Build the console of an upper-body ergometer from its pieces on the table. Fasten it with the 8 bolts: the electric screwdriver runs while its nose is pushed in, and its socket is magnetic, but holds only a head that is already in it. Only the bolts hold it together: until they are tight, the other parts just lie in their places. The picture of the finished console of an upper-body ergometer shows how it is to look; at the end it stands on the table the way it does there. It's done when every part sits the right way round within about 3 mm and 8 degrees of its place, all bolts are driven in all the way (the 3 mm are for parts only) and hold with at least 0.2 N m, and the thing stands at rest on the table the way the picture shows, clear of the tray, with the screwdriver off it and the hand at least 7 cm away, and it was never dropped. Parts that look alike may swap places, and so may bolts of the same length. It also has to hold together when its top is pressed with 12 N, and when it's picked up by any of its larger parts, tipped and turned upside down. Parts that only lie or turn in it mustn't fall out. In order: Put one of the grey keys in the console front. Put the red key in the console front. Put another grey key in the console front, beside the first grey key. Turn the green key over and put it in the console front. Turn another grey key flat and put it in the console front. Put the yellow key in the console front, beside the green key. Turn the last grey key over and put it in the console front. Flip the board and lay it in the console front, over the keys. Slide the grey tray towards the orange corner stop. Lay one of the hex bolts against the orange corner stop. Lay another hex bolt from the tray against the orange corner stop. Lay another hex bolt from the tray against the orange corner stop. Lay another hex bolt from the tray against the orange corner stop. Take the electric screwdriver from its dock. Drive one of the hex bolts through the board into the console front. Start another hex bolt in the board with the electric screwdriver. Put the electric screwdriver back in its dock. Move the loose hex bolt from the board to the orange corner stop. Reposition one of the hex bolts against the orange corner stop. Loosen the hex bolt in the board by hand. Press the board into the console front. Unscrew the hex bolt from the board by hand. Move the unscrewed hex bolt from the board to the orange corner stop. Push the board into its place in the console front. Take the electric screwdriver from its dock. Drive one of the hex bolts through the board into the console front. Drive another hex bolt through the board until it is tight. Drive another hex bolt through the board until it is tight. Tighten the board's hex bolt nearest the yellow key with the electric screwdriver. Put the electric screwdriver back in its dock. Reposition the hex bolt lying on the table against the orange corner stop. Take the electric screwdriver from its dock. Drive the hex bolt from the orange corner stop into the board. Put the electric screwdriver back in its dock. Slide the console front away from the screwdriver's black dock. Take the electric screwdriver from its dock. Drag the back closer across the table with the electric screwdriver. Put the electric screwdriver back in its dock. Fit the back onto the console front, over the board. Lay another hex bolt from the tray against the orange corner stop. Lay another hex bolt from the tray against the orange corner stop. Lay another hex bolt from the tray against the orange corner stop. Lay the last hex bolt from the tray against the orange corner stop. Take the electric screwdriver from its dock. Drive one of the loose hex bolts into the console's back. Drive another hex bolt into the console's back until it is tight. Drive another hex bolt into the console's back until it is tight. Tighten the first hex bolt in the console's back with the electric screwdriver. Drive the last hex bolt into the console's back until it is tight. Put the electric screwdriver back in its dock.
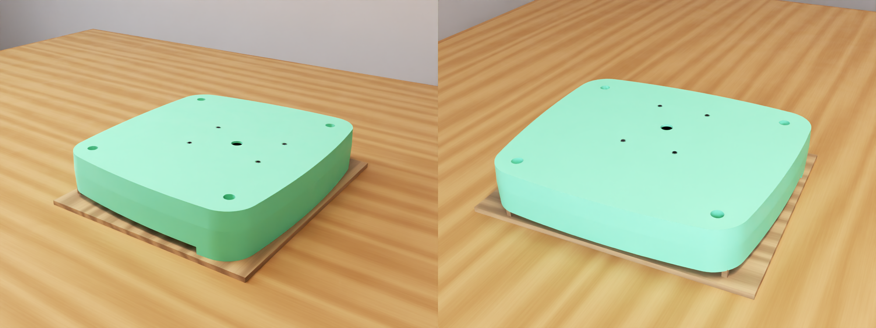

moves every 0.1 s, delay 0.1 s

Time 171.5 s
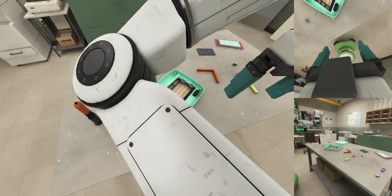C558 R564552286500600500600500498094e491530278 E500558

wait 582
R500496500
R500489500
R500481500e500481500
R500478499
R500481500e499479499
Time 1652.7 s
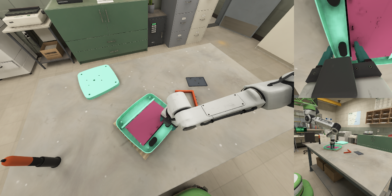C556 R528644302499600500425499567070e608554295 E480556

hold
hold
hold
hold
hold
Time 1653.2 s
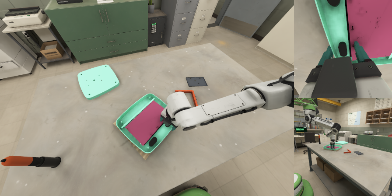C556 R528644302499600500425499567070e608554295 E480556

hold
hold
hold
hold
hold
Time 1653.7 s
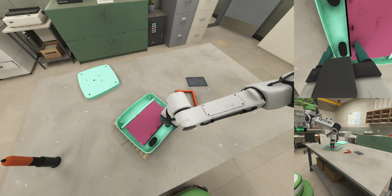C556 R528644302499600500425499567070e608554295 E480556

hold
hold
hold
hold
R500500500500500500505
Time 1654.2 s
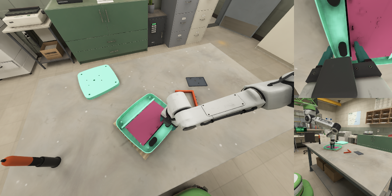C556 R528644302499600500425499567070e608554295 E480556

hold
hold
hold
hold
hold
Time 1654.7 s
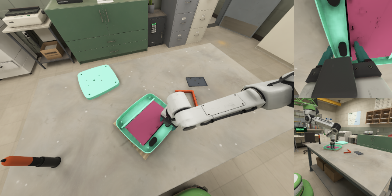C556 R528644302499600500425499567069e608554295 E480556

hold
hold
hold
hold
hold
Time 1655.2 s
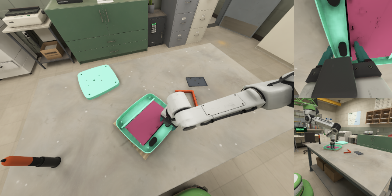C556 R528644302499600500425499567069e608554295 E480556

hold
hold
hold
hold
hold
hold
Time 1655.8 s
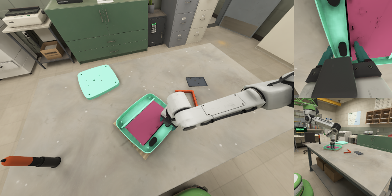C556 R528644302499600500425499567069e608554295 E480556

hold
hold
hold
hold
hold
hold
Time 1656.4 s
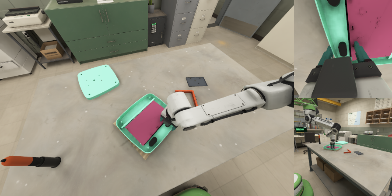C556 R528644302499600500425499566069e608554295 E480556

hold
hold
hold
hold
hold
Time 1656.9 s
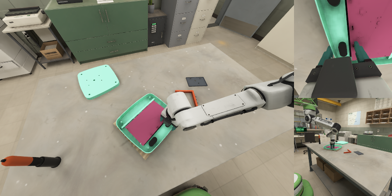C556 R528644302499600500425499566069e608554295 E480556

hold
hold
hold
hold
hold
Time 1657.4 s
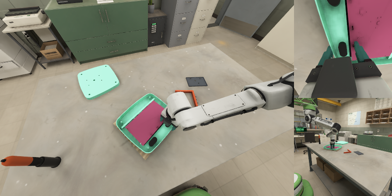C556 R528644302499600500425499566069e608554295 E480556

hold
hold
hold
hold
hold
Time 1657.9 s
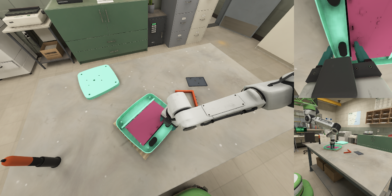C556 R528644302499600500425499566069e608554295 E480556

hold
hold
hold
hold
hold
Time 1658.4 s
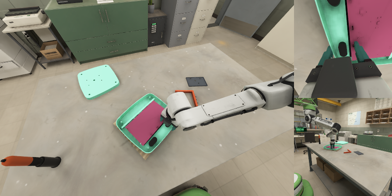C556 R528644302499600500425499566069e608554295 E480556

hold
hold
hold
hold
hold
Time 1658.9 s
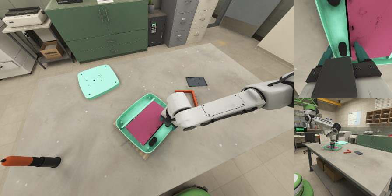C556 R528644302499600500425499566069e608554295 E480556

hold
hold
hold
hold
hold
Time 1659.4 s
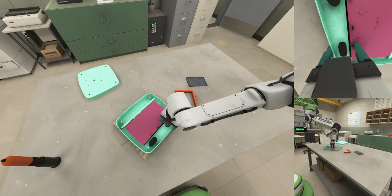C556 R528644302499600500425499566069e608554295 E480556

hold
hold
hold
hold
hold
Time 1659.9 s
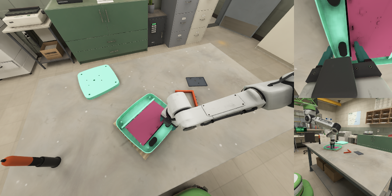C556 R528644302499600500425499566069e608554295 E480556

hold
hold
hold
hold
hold
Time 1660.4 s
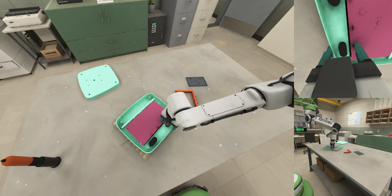C556 R528644302499600500425499566069e608554295 E480556

hold
hold
hold
hold
hold
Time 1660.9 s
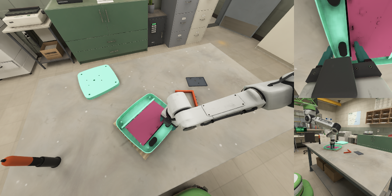C556 R528644302499600500425499566069e608554295 E480556

hold
hold
hold
hold
hold
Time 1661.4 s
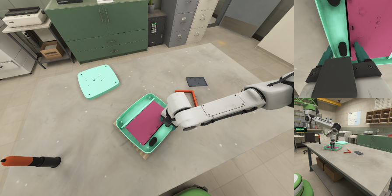C556 R528644302499600500425499566069e608554295 E480556

hold
hold
hold
hold
hold
